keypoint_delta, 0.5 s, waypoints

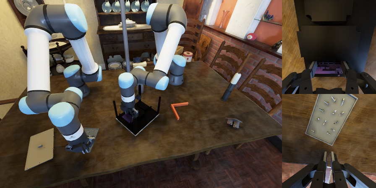R -280 618 295, 0 100 1, 93 0 37, 9. L -70 637 532, 2 100 2, 72 0 -70, 61. Camera 1446, 0 66 76, 100 0 0

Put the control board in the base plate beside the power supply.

R500500500496500498504500502 L500502499493501508507500495
